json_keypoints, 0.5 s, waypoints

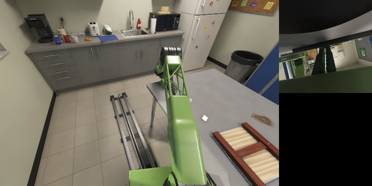R 857 -219 14, -78 -43 -45, 48 -88 0, 6. Base. Head -5 42. Camera 24 187 748, 74 -7 -67, -9 -100 0
{"arm": {"points": [950.9, -167.7, 68.1, 850.6, -207.6, 14.2, 863.0, -230.3, 14.1]}, "base": [0.0, 0.0, 0.000], "head": [-0.089, 0.733]}

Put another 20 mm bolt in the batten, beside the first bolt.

{"arm": {"points": [950.0, -166.7, 143.5, 851.0, -209.0, 89.5, 860.8, -226.9, 89.5]}, "head": [-0.086, 0.734]}
